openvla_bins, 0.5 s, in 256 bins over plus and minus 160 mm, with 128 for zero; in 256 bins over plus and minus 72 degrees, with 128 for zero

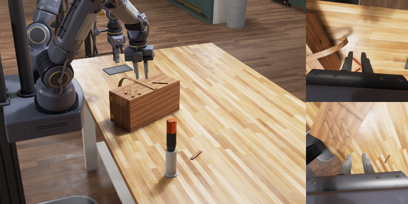R -44 -105 1719, 10 88 47, 99 -3 -16, 26. L -171 -200 2021, 2 90 44, -34 -41 85, 20. Base. Camera 1673, -1 -90 -44

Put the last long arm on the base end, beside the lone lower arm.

146 160 44 135 153 130 61 128 128 128 128 128 128 47 128 128 128
